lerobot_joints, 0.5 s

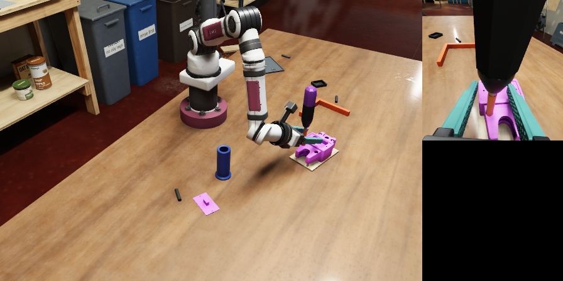R joints 34 56 108 50 81 -4, 401 -9 832, 37 83 -43, 91 -41 -1, 50. Camera 630 -968 1528, -42 68 -61, 85 53 0
{"j1.pos": 34.1, "j2.pos": 55.5, "j3.pos": 107.5, "j4.pos": 49.8, "j5.pos": 81.1, "j6.pos": -4.3, "grip.pos": 63}

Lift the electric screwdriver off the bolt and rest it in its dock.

{"j1.pos": 34.1, "j2.pos": 55.6, "j3.pos": 107.5, "j4.pos": 49.8, "j5.pos": 81.1, "j6.pos": -4.4, "grip.pos": 19}
